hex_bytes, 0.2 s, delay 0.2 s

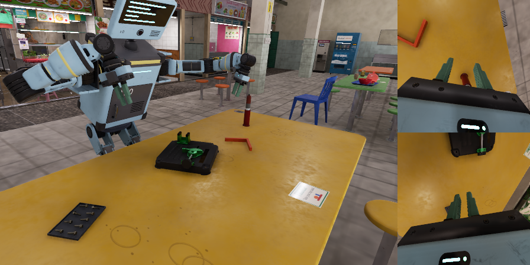R -265 217 896, 33 94 -11, 93 -34 -13, 15. L 235 293 1493, -28 96 -1, -26 -7 96, 49. Base. Camera 529, 1 35 94, 100 -3 0

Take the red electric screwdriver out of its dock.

800800800800800800DCC6058F076C85F6FF7A48E6800800800
